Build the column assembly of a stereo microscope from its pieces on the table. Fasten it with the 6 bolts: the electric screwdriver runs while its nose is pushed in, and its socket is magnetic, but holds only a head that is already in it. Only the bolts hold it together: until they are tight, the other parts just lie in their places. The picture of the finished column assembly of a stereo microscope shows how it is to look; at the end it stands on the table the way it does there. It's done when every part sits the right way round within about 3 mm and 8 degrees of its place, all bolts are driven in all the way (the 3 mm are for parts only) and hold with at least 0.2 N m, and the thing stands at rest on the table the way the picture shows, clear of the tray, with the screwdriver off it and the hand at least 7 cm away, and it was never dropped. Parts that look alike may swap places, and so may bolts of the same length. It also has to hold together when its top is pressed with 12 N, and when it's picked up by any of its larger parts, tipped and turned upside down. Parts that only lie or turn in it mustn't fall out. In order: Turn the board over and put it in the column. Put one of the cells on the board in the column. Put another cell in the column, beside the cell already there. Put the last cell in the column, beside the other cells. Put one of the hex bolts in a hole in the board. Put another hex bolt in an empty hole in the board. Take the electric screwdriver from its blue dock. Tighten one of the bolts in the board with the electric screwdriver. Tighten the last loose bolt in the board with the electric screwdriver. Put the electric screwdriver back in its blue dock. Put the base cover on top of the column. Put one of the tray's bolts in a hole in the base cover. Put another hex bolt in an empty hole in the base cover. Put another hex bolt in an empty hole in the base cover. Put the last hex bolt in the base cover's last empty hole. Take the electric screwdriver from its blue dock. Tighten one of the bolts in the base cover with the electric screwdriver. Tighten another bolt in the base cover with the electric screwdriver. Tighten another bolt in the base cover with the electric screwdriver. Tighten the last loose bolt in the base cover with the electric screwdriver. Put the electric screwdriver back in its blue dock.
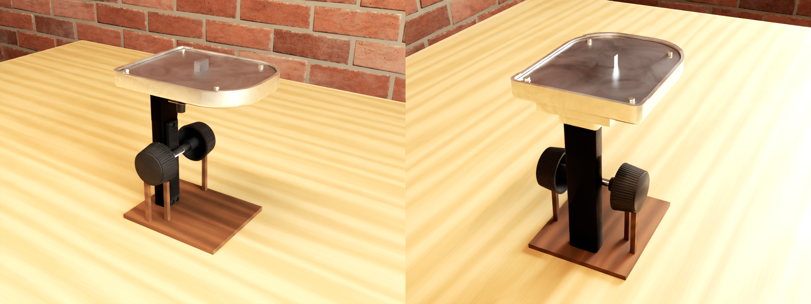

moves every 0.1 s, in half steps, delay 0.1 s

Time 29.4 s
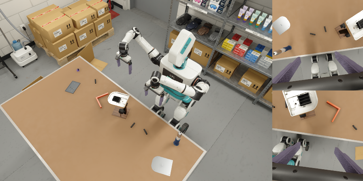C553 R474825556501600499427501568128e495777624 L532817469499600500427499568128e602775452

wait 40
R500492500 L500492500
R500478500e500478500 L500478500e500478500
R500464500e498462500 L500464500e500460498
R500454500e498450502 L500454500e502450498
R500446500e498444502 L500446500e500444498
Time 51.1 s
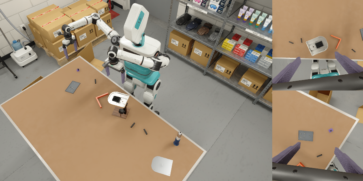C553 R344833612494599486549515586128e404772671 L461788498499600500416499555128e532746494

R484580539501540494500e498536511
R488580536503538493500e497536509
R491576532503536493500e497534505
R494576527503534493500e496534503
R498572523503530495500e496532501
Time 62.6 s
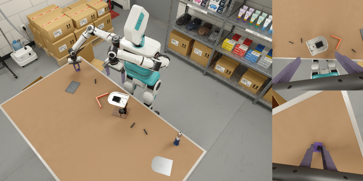C553 R339906631499600500596501526028e393796662 L461788498499600500416499555128e531748495

R502496502 L494508503502492502460e507494503
R502486500500500498500 L488516504507482505460e511492502
R501472496 L483522505511468508500
R507464491495504497500 L477530506516458512460
R517460477493512491500 L469540507522448513460
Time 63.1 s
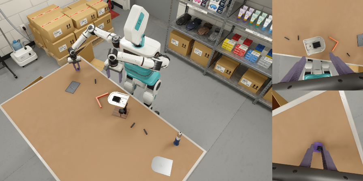C553 R340901631501600499597500525028e395795664 L457793499492599507406490534071e534748493

R528458459487520484500 L465544510526442512460
R541460441482528477500 L465546510528440510479
R551464425477534469500 L467544511530440507500
R558468416478538461500 L465546512533440505500
R559468410477540457500 L465546510535442505500
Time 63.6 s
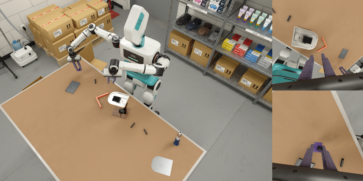C553 R352890614521595479598478500028e394795664 L448806502476594525405482474029e537757486

R561468409481540454500 L465544510537444502500
R563464411482538452500 L467540511540444500500
R561462413484536450500 L467542509542446497500
R561462411486534450500 L465542508544448495500
R559462412490532447500 L463542508545450493500e502536486
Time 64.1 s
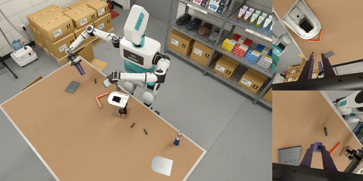C553 R366881591546577455576440476028e391796660 L440817504462583540428500430029e540765481

R557462414491530445500 L463540508545452491500
R557460414493526442500 L463540508547454491500
R557458414493522442500 L465540508549456488500
R557458414495520440500e481512456 L467540507550458486500
R557458414497518440500 L467540507550462486500
